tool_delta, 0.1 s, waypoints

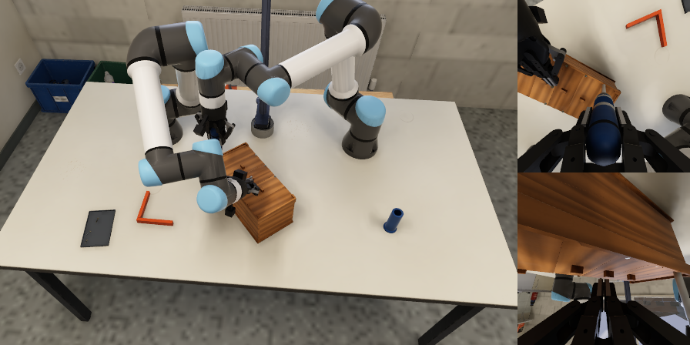R -31 1006 764, 33 64 69, -91 0 42, 2. L -133 885 854, -1 100 -2, -89 0 45, 34. Camera 1197, 0 78 63, 100 0 0

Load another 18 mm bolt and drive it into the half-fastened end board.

R501495506501501500498 L500500503500500500490
